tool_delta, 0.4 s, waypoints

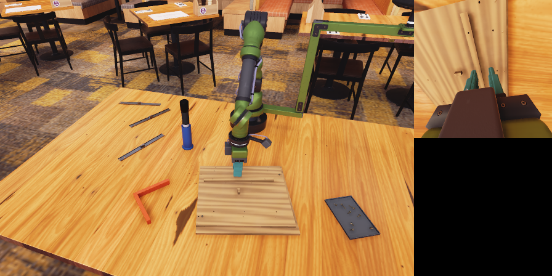R 91 661 685, 0 100 0, 2 0 100, 27. Camera 720, -1 60 80, 100 2 0

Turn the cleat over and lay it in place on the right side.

R494487503501500500500
